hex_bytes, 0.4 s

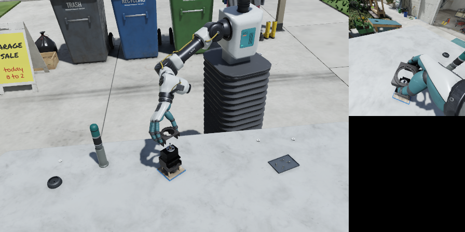R -70 782 963, 32 87 -38, -77 0 -64, 70, tips 14 6 125, 21 91 125, 4 92 125, -12 92 121, -27 88 110. Base. Camera 1750, -3 58 81, 100 6 0

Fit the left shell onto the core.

7E680B81F8008008006AF80080080080080080080980C7FA7F980D805800800800800800800
